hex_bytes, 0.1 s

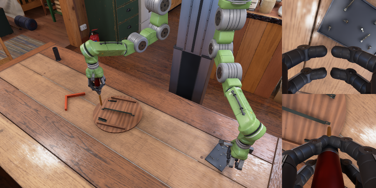R -254 766 892, 1 100 0, -100 1 -9, 0, tips 19 -6 146, 18 6 145, -18 9 146, -18 -11 146. L 425 879 486, -1 100 0, 31 0 95, 5, tips 18 10 131, 18 -11 131, -18 -10 130, -18 10 131. Base. Camera 1710, 0 68 74, 100 0 0

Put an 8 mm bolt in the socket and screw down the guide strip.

806805811800800800FFF800800800800800800800800800800800800800800800800800800F70800800800800800800800800800800800800800800800
